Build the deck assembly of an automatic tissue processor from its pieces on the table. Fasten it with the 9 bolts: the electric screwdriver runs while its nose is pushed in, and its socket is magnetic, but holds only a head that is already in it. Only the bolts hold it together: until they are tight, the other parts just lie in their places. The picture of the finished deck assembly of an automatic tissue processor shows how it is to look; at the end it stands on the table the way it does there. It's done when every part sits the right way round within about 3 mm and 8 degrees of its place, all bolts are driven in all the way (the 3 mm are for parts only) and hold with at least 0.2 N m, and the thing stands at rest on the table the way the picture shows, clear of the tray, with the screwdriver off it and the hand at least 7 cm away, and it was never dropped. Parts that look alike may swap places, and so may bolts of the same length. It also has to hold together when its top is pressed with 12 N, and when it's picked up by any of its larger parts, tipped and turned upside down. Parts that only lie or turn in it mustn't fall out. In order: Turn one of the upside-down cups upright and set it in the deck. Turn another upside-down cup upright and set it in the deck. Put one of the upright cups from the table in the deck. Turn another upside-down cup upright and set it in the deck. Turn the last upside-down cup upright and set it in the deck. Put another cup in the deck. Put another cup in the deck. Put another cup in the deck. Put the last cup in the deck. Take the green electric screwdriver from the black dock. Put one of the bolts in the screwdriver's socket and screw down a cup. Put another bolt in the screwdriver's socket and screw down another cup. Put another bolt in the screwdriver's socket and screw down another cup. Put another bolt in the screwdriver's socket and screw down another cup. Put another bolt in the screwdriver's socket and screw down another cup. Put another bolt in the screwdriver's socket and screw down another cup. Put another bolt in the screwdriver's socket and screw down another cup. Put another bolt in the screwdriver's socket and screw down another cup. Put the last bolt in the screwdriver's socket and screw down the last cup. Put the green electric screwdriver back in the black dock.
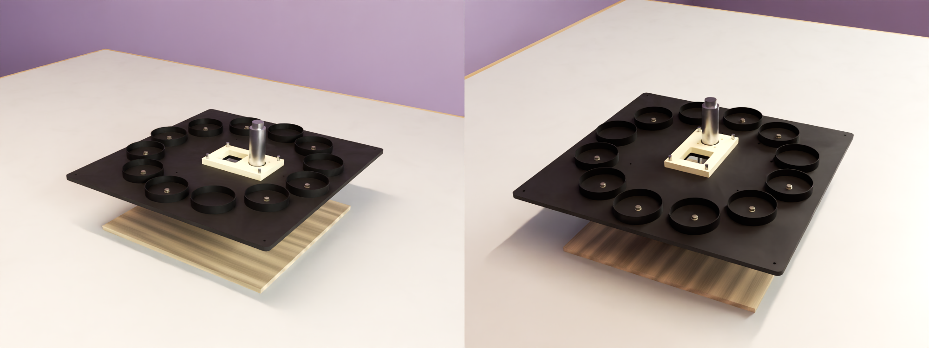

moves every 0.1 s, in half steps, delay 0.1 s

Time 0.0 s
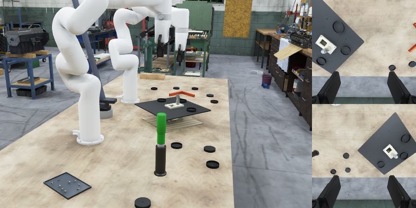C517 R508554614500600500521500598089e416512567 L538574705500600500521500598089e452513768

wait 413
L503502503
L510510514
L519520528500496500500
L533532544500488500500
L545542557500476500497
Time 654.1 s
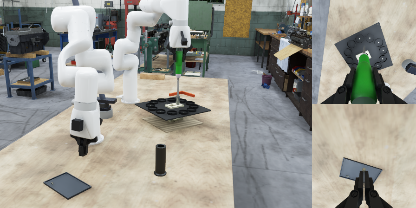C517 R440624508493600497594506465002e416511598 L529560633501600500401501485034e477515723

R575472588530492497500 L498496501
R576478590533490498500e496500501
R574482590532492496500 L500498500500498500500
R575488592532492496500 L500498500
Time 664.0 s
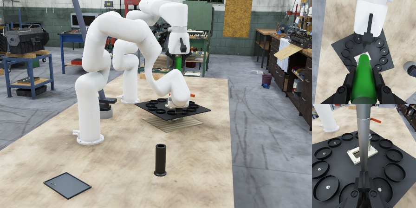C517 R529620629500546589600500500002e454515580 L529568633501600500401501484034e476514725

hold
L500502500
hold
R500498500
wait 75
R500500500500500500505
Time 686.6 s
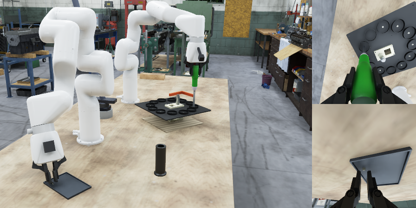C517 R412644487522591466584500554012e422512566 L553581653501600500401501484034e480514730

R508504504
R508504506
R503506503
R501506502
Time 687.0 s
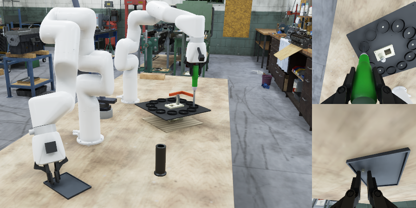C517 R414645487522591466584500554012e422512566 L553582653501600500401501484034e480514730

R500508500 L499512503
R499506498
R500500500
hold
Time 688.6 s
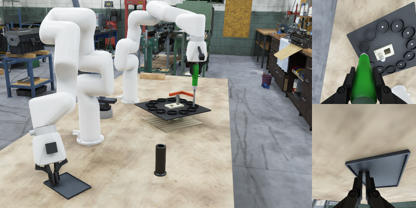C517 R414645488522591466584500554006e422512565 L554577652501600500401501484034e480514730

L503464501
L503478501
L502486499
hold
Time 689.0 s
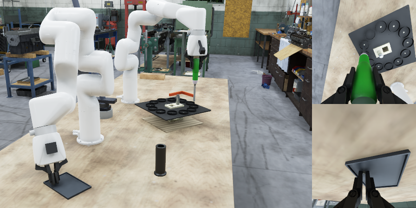C517 R414645488522591466584500554006e422512565 L554572653501600500401501484034e481514730

L500496500
hold
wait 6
R500496500500496500500
R500490500503492501500
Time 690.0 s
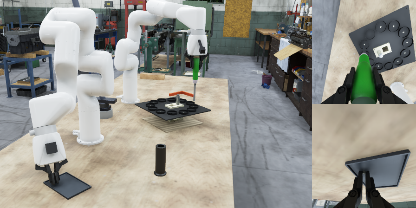C517 R414645488522591466584500554006e422512565 L554572653501600500401501484034e481514730

R500488500503478503500
R501490502504462507500
R501494504504446507500
R501494502506438505500
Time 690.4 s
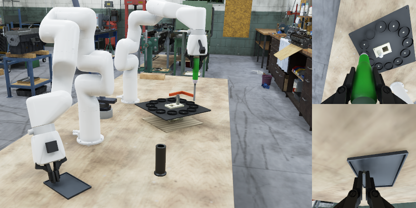C517 R414643488525593473572501570006e422512567 L554572653501600500401501484034e481514730

R500498506505436503500
R502496508504432501500
R504500507504432499500
R504502505503432495500
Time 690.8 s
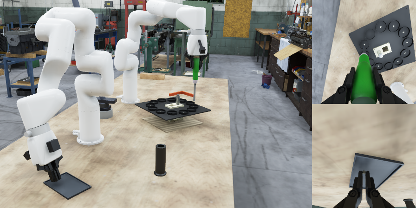C517 R415643489532594489533500594006e420512565 L554572653501600500401501484034e481514730

R502504506502438493500
R501502502500448492500
R503504501500456492500
R503506501500466492500
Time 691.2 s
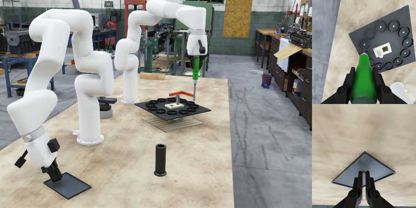C517 R415643490537593502495499600006e418514560 L554572653501600500401501484034e481514730

R501508497498478494500
R500510500499490498500
R500508500
R502504499
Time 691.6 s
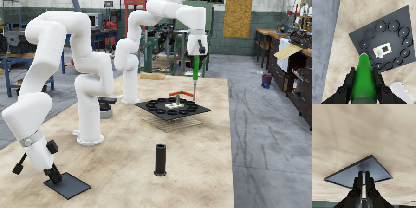C517 R415645490540591509478500598006e417516556 L554572653501600500401501484034e481514730

R502502499500500500500
hold
hold
hold
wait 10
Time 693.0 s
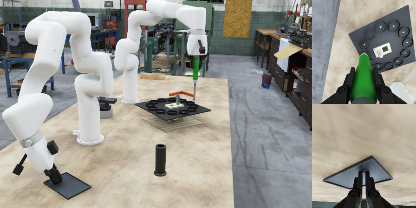C517 R415645490540591509478500598006e417516556 L554572653501600500401501484034e481514730

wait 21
R500502500500500500514
R500502500500500500506
hold
hold
hold
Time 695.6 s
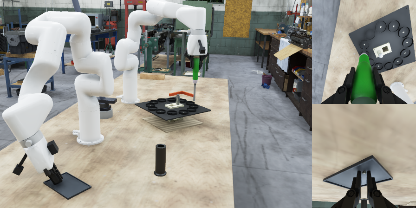C517 R415645490540591509478500598012e417516556 L554572653501600500401501484034e481514730

R500494500501500502500
R501486502500500506497
R504476501495498516500
R507474502493498525500
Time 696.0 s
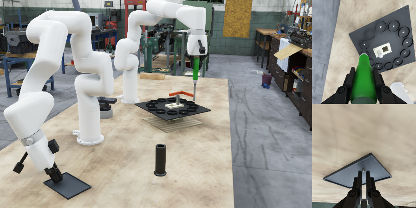C517 R416643490535593508478500597008e419514559 L554572653501600500401501484034e481514730

R509486501494498527500
R507502502496498522500
R505512503497498511500
R502510499
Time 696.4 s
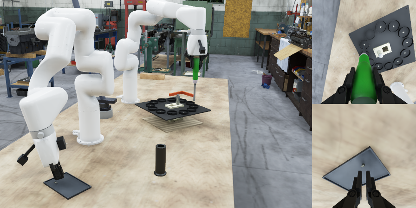C517 R417642491521598505476500597008e422513564 L554572652501600500401501484034e481514730

R497508499 L500498500
hold
hold
hold
R500500500
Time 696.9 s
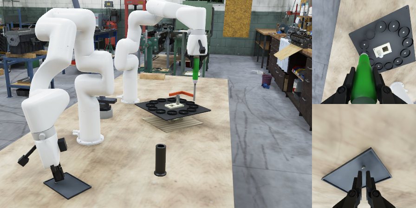C517 R417643491521598505476500597008e422513563 L554572652501600500401501484034e481514730

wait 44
R500494500501502502500
R499488498501506502500
R501484496500518500500
R501486496500534500500
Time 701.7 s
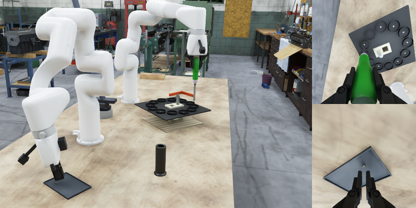C517 R417641490520598504482500598008e422512565 L554572652501600500401501484034e481514730

R505490494500544500500
R506498494500546500500
R505506494500542500500
R501510496500536500500
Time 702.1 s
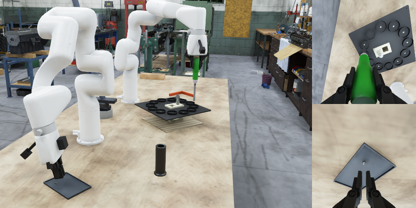C517 R418640489520598498513500599008e423512567 L554572652501600500401501484034e481514730

R500514500500522500500
R500516500
R500514500500502500500
hold
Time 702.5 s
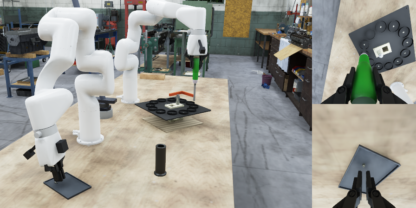C517 R418643489520598496523499597008e422512565 L554572652501600500401501484034e481514730

hold
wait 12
R500502500
R500504500
R502506499
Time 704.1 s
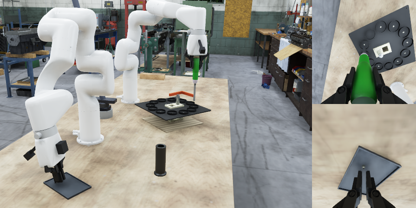C517 R418644489520598496523500597008e422512564 L554572652501600500401501484034e481514730

R501506497
R502508499
R500508500
R501508502
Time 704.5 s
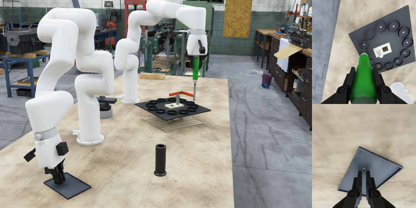C517 R418645489520598496523500597008e422513563 L554572652501600500401501484034e481514730

R500508500
hold
R500500500
hold
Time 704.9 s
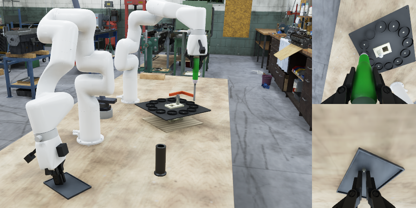C517 R418646489520598496523500597008e422513562 L554572652501600500401501484034e481514730

hold
hold
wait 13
R498498501
R498500501
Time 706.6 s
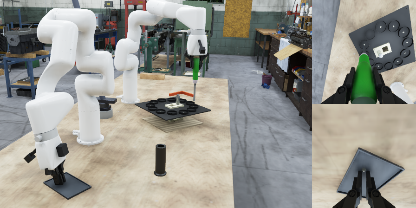C517 R418646489520598496523499597008e422513562 L554572652501600500401501484034e481514730

R500504500
hold
R500500500
hold
hold
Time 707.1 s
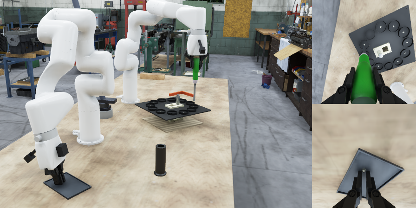C517 R418646489520598496523499597008e422513562 L554572652501600500401501484034e481514730

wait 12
R500500500500500500492
hold
R501502502
hold
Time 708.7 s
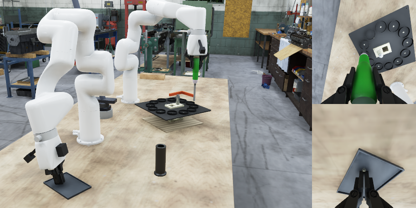C517 R418646489520598496523500597002e422513562 L554572652501600500401501484034e481514730

hold
hold
hold
hold
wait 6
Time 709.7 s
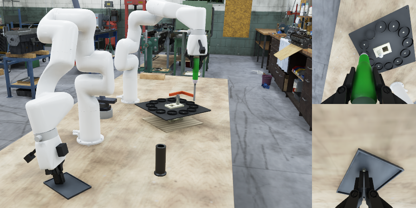C517 R418646489520598496523500597002e422513563 L554572652501600500401501484034e481514730

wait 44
R502500499 L499498498
R503486501 L494496495
R506470506 L486492490
R519452521498494501500 L478486482500502500500
R538448547501486502500 L470482476
R556444564501472502500 L462478472500504500500
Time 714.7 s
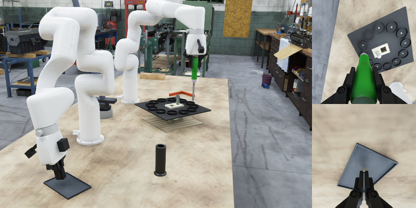C517 R421639492520598496520500598002e424510574 L551570650501600500401501484034e480514729

R562446573503458501500 L454476468500504500500
R560452573504444501500 L451470463499504498500
R557458568504434501500 L445472458500506500500
R552464561504430499500 L450474461
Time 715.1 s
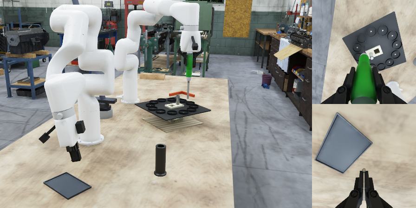C517 R432629506519598502489500599002e425510594 L541566643501600500401501487034e478514728

R549472558505428496500 L459480469500504500500
R544476555506428494500 L466484473
R542478554506428494500 L466482473500504500500
R543480550506432492500 L473484479
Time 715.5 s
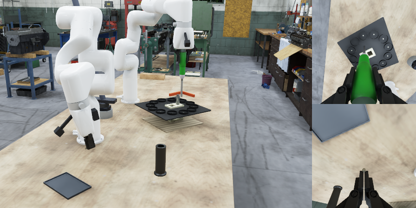C517 R441624517517598513447498585002e423511601 L534562637501600500401501490034e478514726

R547482550507432487500 L483488484
R547484550506430486500e490504509 L484490488
R545484549506432486500 L489492493
R547488550507432483500 L497494497
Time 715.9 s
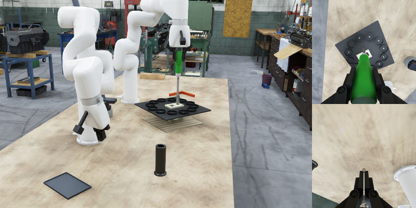C517 R451620529514596525411502545002e420512606 L529560633501600500400501491034e478515724

R547490550509434481500
R548494554508432479500
R548494552507434477500
R546496555509436474500
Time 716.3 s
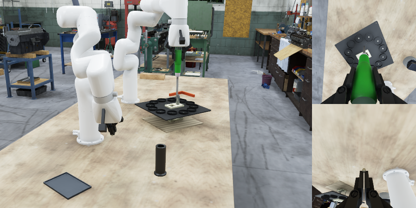C517 R461618539512593536401513499002e416512605 L529559633501600500400501491034e478515724

R546496555511438474500
R546496555510436472500
R548496554509436470500
R546496553509440468500
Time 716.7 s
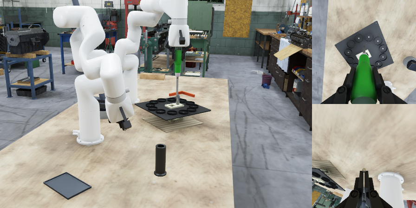C517 R470617551510588546415532457002e414511601 L529559633501600500400501491034e478515724

R546498555511440467500
R546500555510442465500
R546502553512442463500
R548500552511444461500
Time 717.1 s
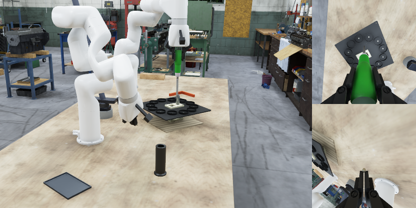C517 R480617562508582556450552431002e415510595 L529559633501600500400501491034e478515724

R550500552512444459500
R548500552512446459500
R544500553512448459500
R546498553511450455500
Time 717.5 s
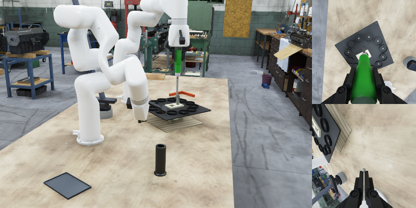C517 R488617571506576564491565424002e419509591 L529559633501600500400501491034e478515724

R546498553513450454500
R545498551513452454500
R546498553514454452500
R546498553514454450500
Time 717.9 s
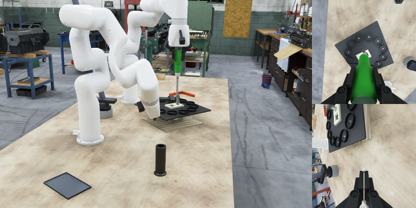C517 R499616584504568573544565438002e427509585 L529559633501600500400501491034e478515724

R547498550514456450500
R550500552515456447500
R549502556515458447500
R550498560514462445500
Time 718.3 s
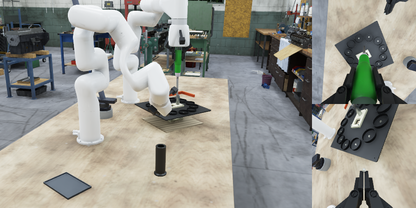C517 R509616595502559581581547464002e437510581 L529559633501600500400501491034e478515724

R557498570514462445500
R562502577515466447500
R562504584513470454500
R557506583510480465500
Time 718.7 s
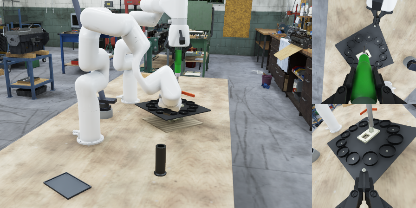C517 R521616609500550587599515491002e448513579 L529559633501600500400501491034e478515724

R547508578506488477500
R526514565503496489500
R513516557
R504514539499502498500
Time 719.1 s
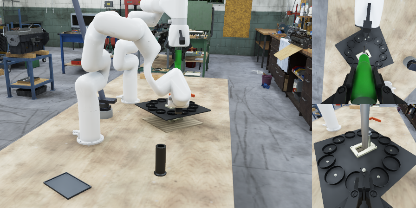C517 R529618624499546589600500500002e454515580 L529559633501600500400501491034e478515724

R502508527
R500504513
hold
hold
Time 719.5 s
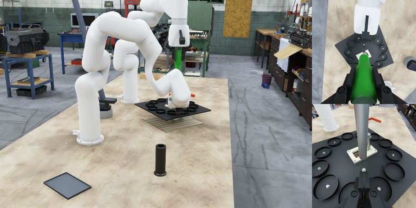C517 R529620629500546589600500500002e454515581 L529559633501600500400501491034e478515724

hold
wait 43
L499500498
L500508500
L500518500
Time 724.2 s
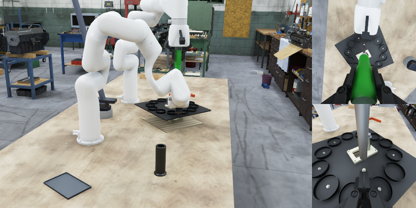C517 R529620629500546589600500500002e454515581 L529559633501600500400501490034e478515724

L503528501
L503530501
L503526501
L500518500
